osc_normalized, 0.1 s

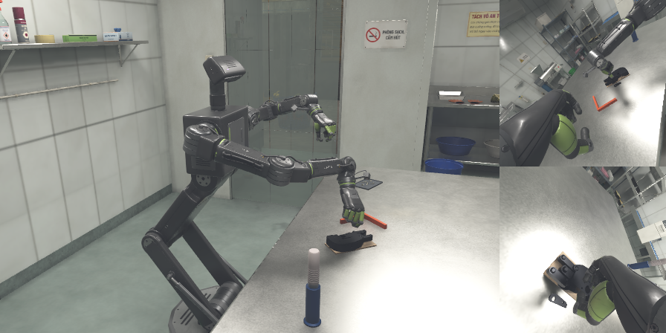R 574 -50 66, -22 -6 -97, 68 -73 -10, 9, tips 18 30 106, 17 65 108, 6 44 74, -10 41 66, -22 39 60. L 400 302 287, 16 -14 -98, -75 63 -21, 16, tips 17 -25 106, 17 -69 107, 6 -44 74, -10 -40 66, -21 -39 59. Base. Camera 762 -1513 749, -36 89 -30, 93 37 -2

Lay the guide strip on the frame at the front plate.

[0.000, 0.000, 0.037, 0.000, 0.000, 0.000, 0.80, 0.000, 0.000, 0.000, 0.000, 0.000, 0.000, 0.000, 0.000, 0.000, 0.000, 0.000, 0.000, 0.000, 0.000, 0.000, 0.000, 0.000, 0.000, 0.000, 0.000, 0.000, 0.67, 0.000, 0.000, 0.000, 0.000, 0.000, 0.000, 0.000, 0.000, 0.000, 0.000, 0.000, 0.000, 0.000, 0.000, 0.000, 0.000, 0.000, 0.000]
